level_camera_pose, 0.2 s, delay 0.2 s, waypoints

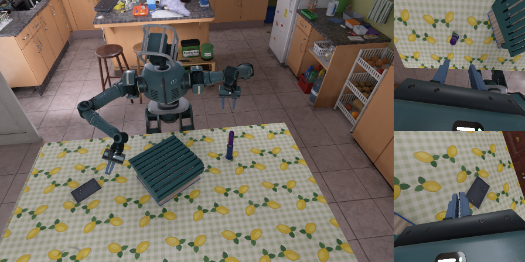R -503 1124 848, -40 77 -50, -89 -45 3, 6. L 157 879 1099, 0 100 0, -100 0 9, 46. Base. Camera 1283, -1 70 72, 100 2 0
R374781462460577450411455503006 L539720525500600500400500509046 B500500500

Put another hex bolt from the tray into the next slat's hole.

R394769468469579446429444457000
